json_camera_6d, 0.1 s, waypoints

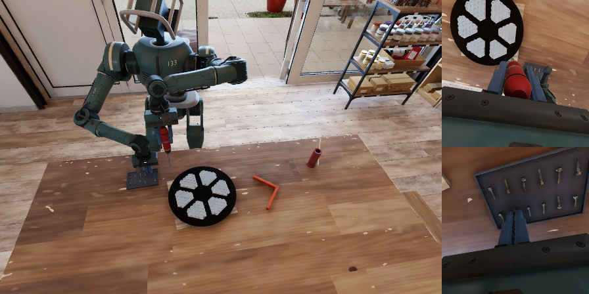R -351 122 1160, -3 66 75, -98 13 -16, 2. L -206 -24 882, 2 83 56, -98 14 -17, 30. Base. Camera 983, 4 -66 -75
{"right": {"position": [-0.351, 0.122, 1.160], "rotation": [0.203, 0.743, -0.638, -0.979, 0.134, -0.156], "gripper": 0.002}, "left": {"position": [-0.206, -0.024, 0.882], "rotation": [0.214, 0.545, -0.811, -0.977, 0.137, -0.166], "gripper": 0.030}, "base": [0.000, 0.000, 0.000]}

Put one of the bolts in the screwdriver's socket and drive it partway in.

{"right": {"position": [-0.352, 0.121, 1.161], "rotation": [0.201, 0.744, -0.637, -0.979, 0.127, -0.161], "gripper": 0.000}, "left": {"position": [-0.206, -0.025, 0.881], "rotation": [0.208, 0.544, -0.813, -0.978, 0.131, -0.163], "gripper": 0.000}, "base": [0.000, 0.000, 0.000]}
